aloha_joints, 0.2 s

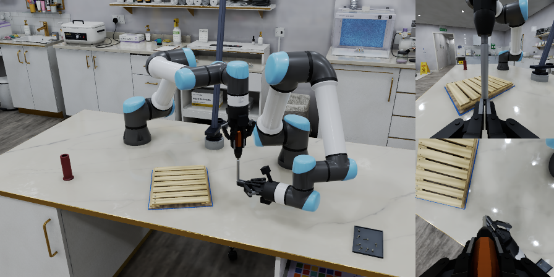R joints 49 44 41 86 90 10, 477 264 270, 1 2 -100, -62 78 1, 31. L joints -27 32 110 58 42 4, 482 288 98, -25 -97 -6, -97 25 0, 2. Camera 1807 642 905, -85 -32 -41, -34 94 -2
[-0.479, 0.560, 1.928, 1.009, 0.741, 0.067, 0.03, 0.853, 0.764, 0.711, 1.498, 1.565, 0.183, 0.36]

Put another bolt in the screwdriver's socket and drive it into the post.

[-0.479, 0.561, 1.926, 1.000, 0.740, 0.062, 0.00, 0.855, 0.766, 0.707, 1.495, 1.570, 0.187, 0.25]
